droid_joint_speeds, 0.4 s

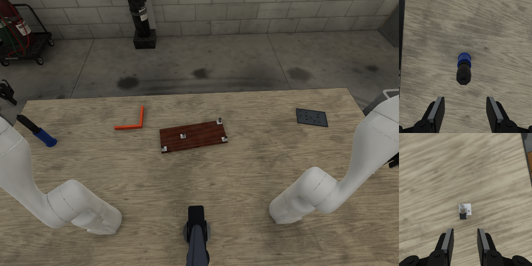R joints -49 38 37 102 -29 50 78, 197 -767 100, 0 0 -100, -35 -94 0, 29. L joints -37 26 10 77 -4 78 35, 419 667 286, 0 0 -100, 22 -98 0, 51. Camera -90 -4 813, 55 -3 -84, -5 -100 0

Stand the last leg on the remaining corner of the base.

[-0.09, 0.14, -0.17, 0.09, -0.09, -0.25, 0.20, 0.71, 0.00, 0.00, 0.00, 0.00, 0.00, 0.00, 0.00, 0.41]
